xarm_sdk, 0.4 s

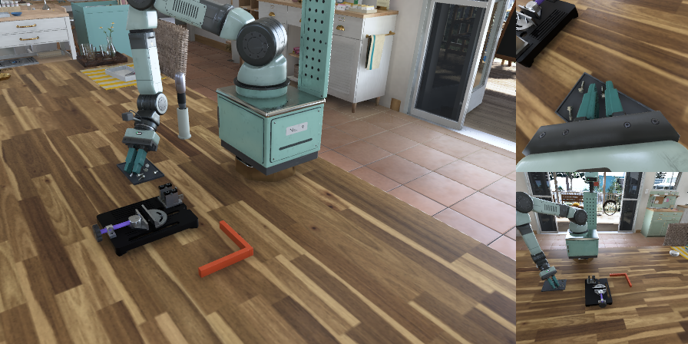R 363 -185 22, 57 48 -67, 64 -77 0, 17. Camera 705 935 613, -51 -71 -47, -81 58 1
arm.set_servo_cartesian([363.0, -185.2, 21.7, 179.8, -47.9, 40.3])
arm.set_gripper_position(152)

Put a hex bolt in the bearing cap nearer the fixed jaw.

arm.set_servo_cartesian([363.8, -185.9, 21.9, 179.7, -47.9, 40.2])
arm.set_gripper_position(0)
